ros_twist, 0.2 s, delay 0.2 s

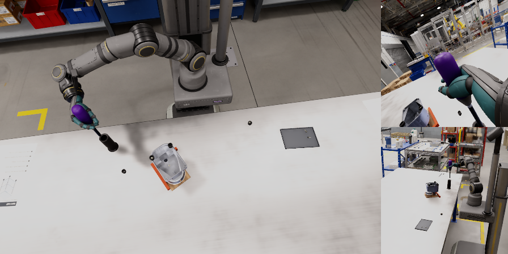R 383 -356 260, 44 84 -32, 89 -46 1, 2, tips 13 41 103, 17 66 106, 3 45 104. Base. Camera 757 -41 870, -46 0 -89, 9 100 -4

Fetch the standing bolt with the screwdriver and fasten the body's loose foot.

twist: {linear: {x: 0.000, y: 0.000, z: 0.132}, angular: {x: 0.00, y: 0.00, z: 0.00}}
gripper: {position: 0.000}
thumb: {thumb_x: 0.000, thumb_y: 0.000, thumb_z: 0.000}
index: {index_x: 0.000, index_y: 0.000, index_z: 0.000}
middle: {middle_x: 0.000, middle_y: 0.000, middle_z: 0.000}
cmd_vel: {linear: {x: 0.000, y: 0.000}, angular: {z: 0.00}}
